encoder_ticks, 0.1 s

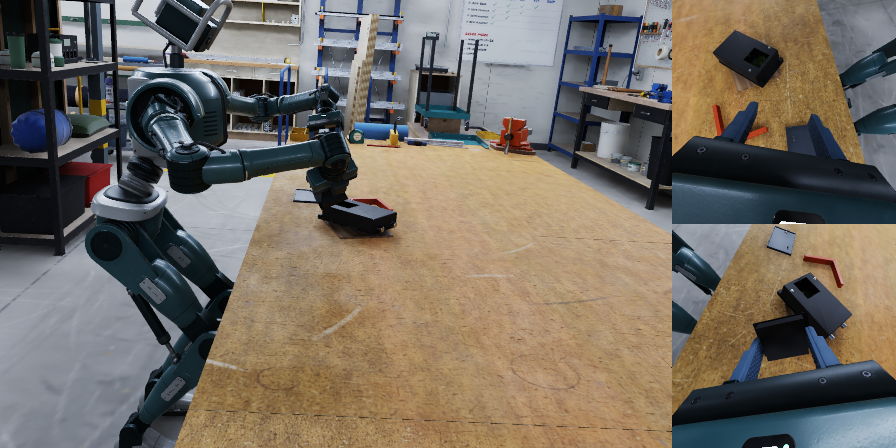R joints 60 67 -54 92 -54 79 -99, 459 -260 145, 0 77 -63, 88 30 37, 58. L joints 67 60 -56 105 -63 76 -70, 440 169 175, -1 -72 -70, -94 25 -24, 70. Torso joints 281. Base. Camera 431 -1693 511, 3 95 -30, 100 -1 6
2731,2811,1432,3098,1436,2948,922,58,2812,2735,1408,3244,1337,2909,1251,70,281,0,0,2048

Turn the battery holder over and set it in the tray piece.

2697,2780,1457,3145,1486,2871,908,48,2771,2737,1421,3244,1414,2831,1363,70,280,0,0,2048
